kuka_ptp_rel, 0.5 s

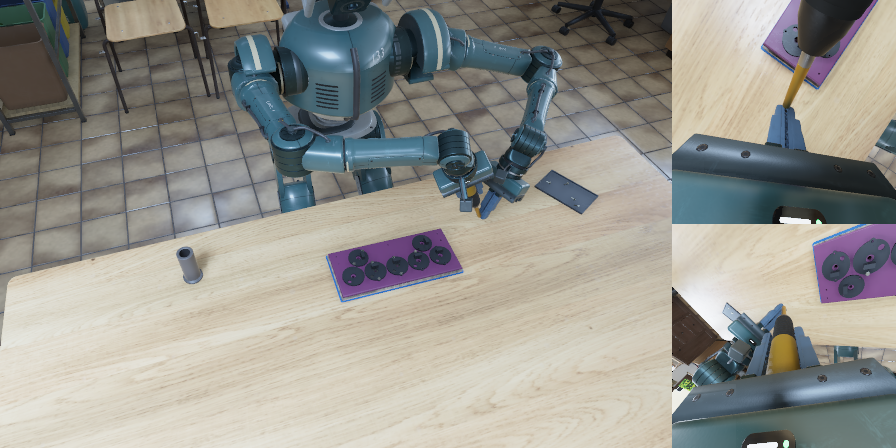R joints 95 -2 -87 69 -67 72 -105, 436 174 225, -17 46 -87, -14 -88 -44, 30. L joints 49 74 -57 117 90 -67 148, 406 260 91, 15 -39 -91, -94 -34 0, 2. Torso joints 338. Base. Camera 1074 -352 1031, -61 20 -77, 31 95 1

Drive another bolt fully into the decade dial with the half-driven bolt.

R: PTP_REL {A1 1.06, A2 0.46, A3 -1.60, A4 0.94, A5 1.11, A6 -1.57, A7 17.30}
R: GRIP(0.0)
L: PTP_REL {A1 0.14, A2 -0.22, A3 0.06, A4 -0.11, A5 -0.04, A6 -0.21, A7 0.11}
L: GRIP(0.0)
